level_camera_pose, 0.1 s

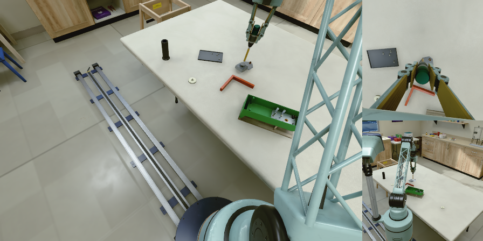R 379 498 855, -1 100 0, 91 1 -41, 33. Base. Head 2 57. Camera 664, 0 84 55, 100 0 0
R595624464499600500591501459033 B500500500 E500500

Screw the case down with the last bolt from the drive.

R595625463499600499600501493000
